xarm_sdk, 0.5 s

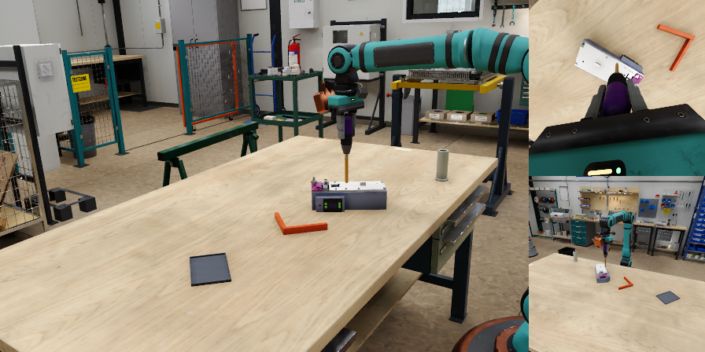R 658 -151 1007, -1 1 -100, 43 90 0, 34. Base. Camera 190 1312 1361, 44 -85 -30, -89 -45 -5
arm.set_servo_cartesian([657.8, -150.5, 1006.9, -180.0, -0.8, 154.5])
arm.set_gripper_position(266)
base.move(0.0, 0.0, 0.0)

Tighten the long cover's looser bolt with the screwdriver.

arm.set_servo_cartesian([660.5, -152.0, 993.9, -180.0, -0.8, 154.5])
arm.set_gripper_position(9)
base.move(0.0, -0.2, 0.0)
